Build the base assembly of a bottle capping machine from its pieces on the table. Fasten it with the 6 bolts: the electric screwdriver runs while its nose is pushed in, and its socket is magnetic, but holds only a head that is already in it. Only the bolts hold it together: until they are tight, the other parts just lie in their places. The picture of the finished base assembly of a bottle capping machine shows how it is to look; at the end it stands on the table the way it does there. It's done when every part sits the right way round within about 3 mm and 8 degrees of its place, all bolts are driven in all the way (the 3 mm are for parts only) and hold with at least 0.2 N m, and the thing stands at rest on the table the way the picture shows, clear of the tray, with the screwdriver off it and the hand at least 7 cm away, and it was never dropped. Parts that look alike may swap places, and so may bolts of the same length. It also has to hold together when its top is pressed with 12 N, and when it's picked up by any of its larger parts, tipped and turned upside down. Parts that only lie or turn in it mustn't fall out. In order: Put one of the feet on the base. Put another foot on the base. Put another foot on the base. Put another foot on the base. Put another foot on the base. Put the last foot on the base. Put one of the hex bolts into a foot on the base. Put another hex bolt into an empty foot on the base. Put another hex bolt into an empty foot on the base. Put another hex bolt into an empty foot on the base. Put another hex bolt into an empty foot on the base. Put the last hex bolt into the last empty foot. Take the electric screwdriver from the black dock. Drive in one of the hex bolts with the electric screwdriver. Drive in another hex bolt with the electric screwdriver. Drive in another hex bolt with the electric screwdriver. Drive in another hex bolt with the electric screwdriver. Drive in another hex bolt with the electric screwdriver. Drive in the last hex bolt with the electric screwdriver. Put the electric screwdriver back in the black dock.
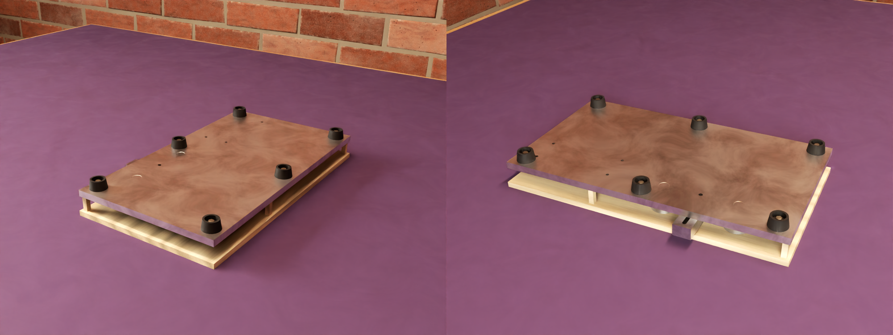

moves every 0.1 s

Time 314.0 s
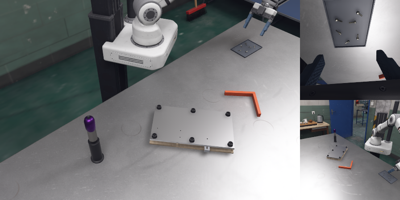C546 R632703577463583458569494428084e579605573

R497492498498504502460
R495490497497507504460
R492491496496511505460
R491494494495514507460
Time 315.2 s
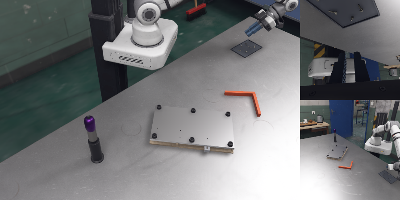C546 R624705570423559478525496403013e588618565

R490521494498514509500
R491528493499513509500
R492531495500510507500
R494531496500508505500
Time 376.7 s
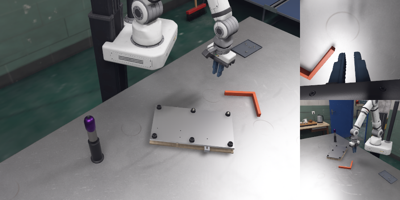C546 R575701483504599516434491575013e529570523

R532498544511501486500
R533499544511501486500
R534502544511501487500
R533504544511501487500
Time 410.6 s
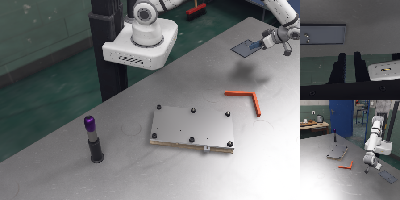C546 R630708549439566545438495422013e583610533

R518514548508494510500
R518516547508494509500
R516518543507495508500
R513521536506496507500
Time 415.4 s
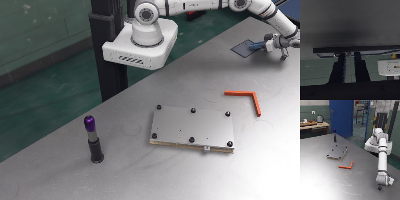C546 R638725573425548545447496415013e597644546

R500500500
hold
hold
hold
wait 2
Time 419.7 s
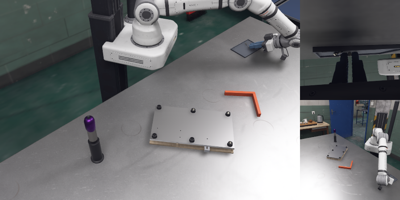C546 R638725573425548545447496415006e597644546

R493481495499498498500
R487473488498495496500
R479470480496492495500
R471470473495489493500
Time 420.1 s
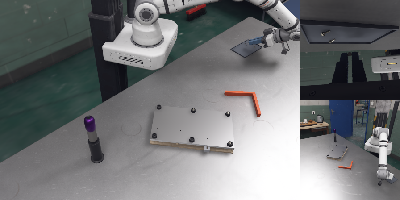C546 R633716569424553538452496412006e594630546

R465473467494486490500
R461478463494485489500
R460483462494484489500
R460487462495484489500
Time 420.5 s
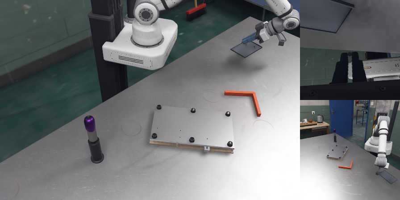C546 R618707556427566520469494405006e583607545

R461489462495484488500
R461489462495484487500
R461490462496484487500
R461491461497484488500
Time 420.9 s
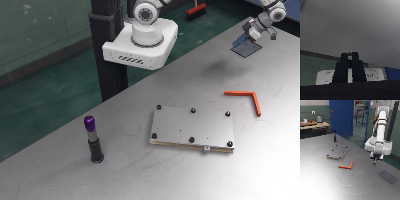C546 R602702541438578501489492401006e568589543

R461493461498484488500
R462495462498485487500
R462496463498485487500
R462496464499485487500
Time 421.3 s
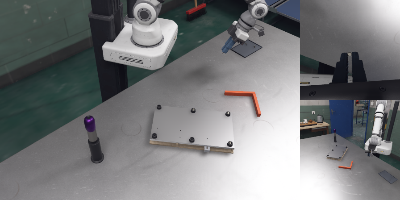C546 R586700526454588488508490401006e551576540

R462497464500484487500
R462497464501485487500
R462497463501485487500
R462498463502485488500
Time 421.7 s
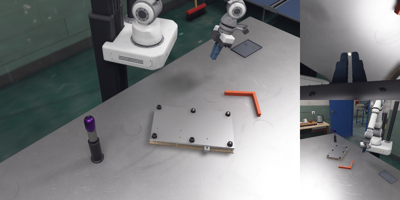C546 R570698512474595481526488404006e532567537

R462499463502485488500
R463501464503486489500
R464501465503487489500
R465502467503487490500
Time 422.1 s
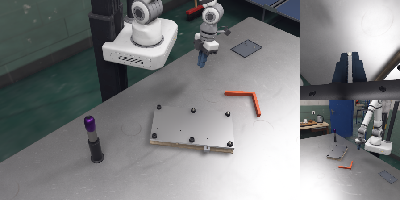C546 R555698498493598482543486411006e518564535

R468502469503488491500
R470502470504489491500
R472502471504489492500
R472502471504489492500
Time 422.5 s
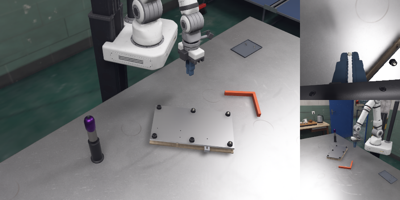C546 R541699486508599487555485418006e511563530

R471504471505489492500
R468505469506488492500
R464506466507487492500
R463507465507486492500
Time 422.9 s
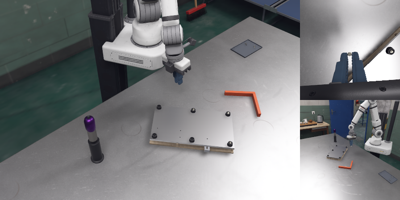C546 R528700474520598498566485426006e506566518

R464509465508486491500
R466511468508487492500
R470512473507489494500
R476513479505491496500
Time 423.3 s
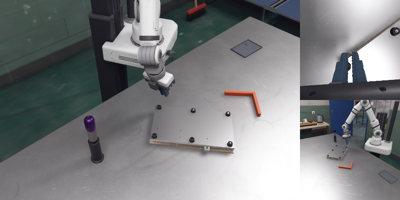C546 R515704462530595511575484436006e499575500

R484513486504494497500
R490511492502497498500
R495507496
R499504499500499500500
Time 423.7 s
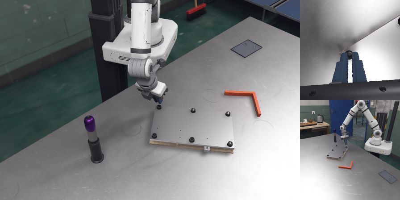C546 R508708456533593518579484441006e496580493

hold
hold
hold
hold
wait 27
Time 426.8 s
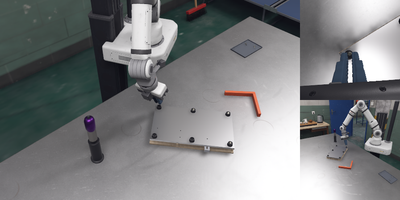C546 R508709456532593518579484441006e496580492

R499503499501499502500
R498507498502499503500
R498510497502498504500
R498510497502498504500
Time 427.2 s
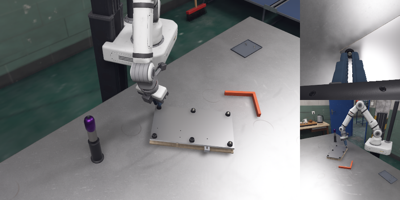C546 R507712455528594521581489443006e497582490

R499508498
R500506499501500501500
R500503500
hold
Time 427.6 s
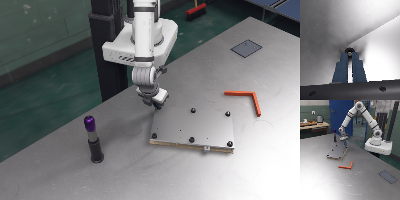C546 R507714455526594522582491443006e497584488

hold
R500500500
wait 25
R501500500
R501501500
R501502500
R500502500
hold
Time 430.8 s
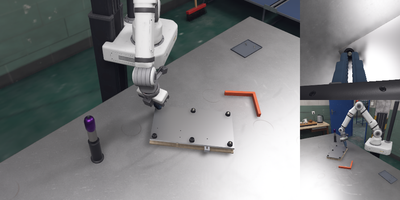C546 R508714455526594522582491443006e497584487

hold
hold
hold
hold
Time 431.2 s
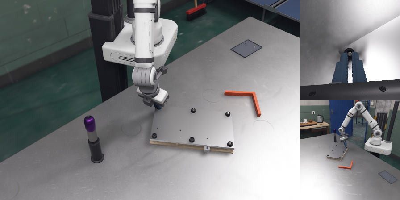C546 R507714455526594522582491443006e497584487

hold
hold
hold
hold
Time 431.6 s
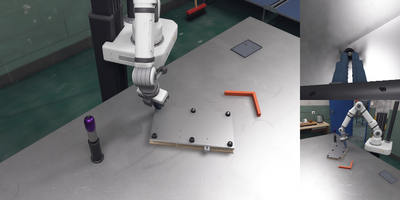C546 R507714455526594522582491443006e497584487

hold
hold
hold
hold
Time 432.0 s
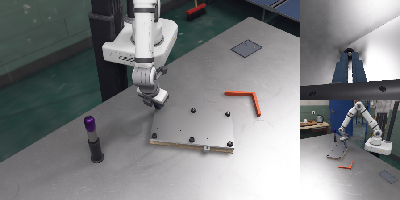C546 R507714455526594522582491443006e497584487

hold
hold
hold
hold
hold
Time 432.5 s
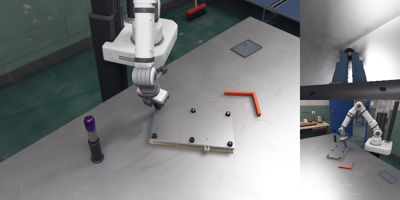C546 R507714455526594522582491443006e497584487

hold
hold
hold
hold
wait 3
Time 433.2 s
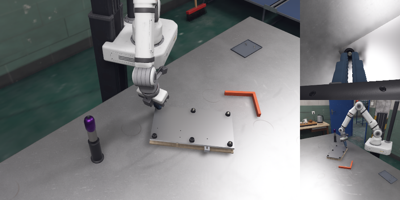C546 R507714455526594522582491443006e497584487

hold
hold
hold
hold
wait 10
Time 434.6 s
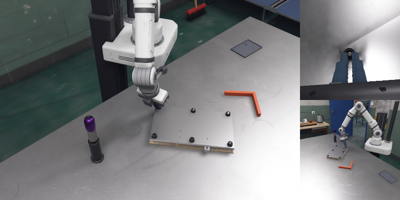C546 R507714455526594522582491443006e497584487

hold
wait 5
R500501500499500500500
R500502500498500500500
hold
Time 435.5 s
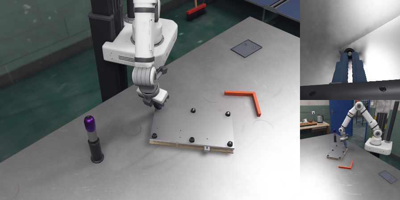C546 R507715455526594521582490443006e497584487

R500501500499500500507
R500500500
hold
hold
